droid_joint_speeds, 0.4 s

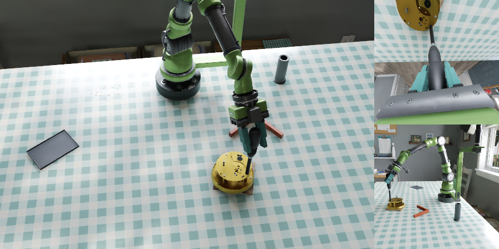R joints -23 13 -3 103 -11 33 -3, 486 170 981, 55 16 -82, -28 96 0, 39. Camera 1229 -98 1974, -64 7 -76, 11 99 0

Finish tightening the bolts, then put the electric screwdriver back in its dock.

[-0.01, 0.01, 0.00, 0.03, 0.00, -0.04, 0.02, 0.69]
